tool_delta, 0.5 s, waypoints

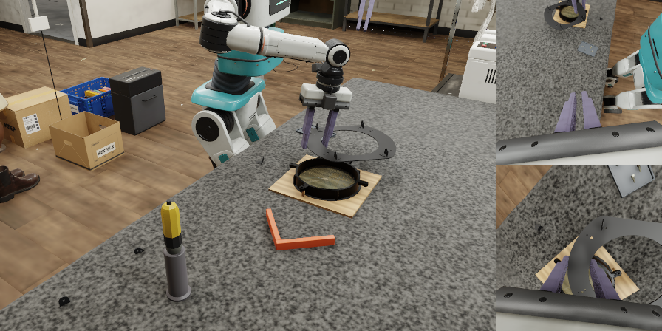R 186 559 1110, -14 99 -1, 98 14 13, 48. L 416 354 1651, -21 86 -46, -96 -10 26, 14. Base. Camera 1400, 0 49 87, 100 0 0

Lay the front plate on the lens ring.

R434431510498500501490 L500500500501498499500 B500500500
